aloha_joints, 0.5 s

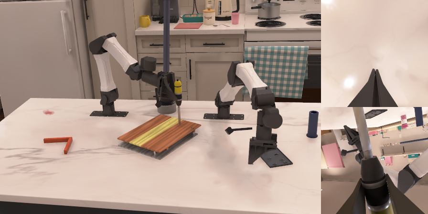R joints 64 -7 136 -28 90 1, 255 104 933, 43 88 -18, -90 44 1, 32. L joints -22 49 56 59 81 69, 569 430 801, 31 -4 -95, -95 1 -31, 1. Camera 2036 417 1634, -90 -20 -38, -19 98 -6
[-0.377, 0.852, 0.986, 1.022, 1.414, 1.198, 0.02, 1.124, -0.123, 2.370, -0.497, 1.577, 0.012, 0.42]

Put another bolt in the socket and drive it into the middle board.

[-0.303, 0.756, 1.164, 0.778, 1.276, 1.037, 0.00, 1.123, -0.121, 2.381, -0.518, 1.579, 0.015, 0.36]
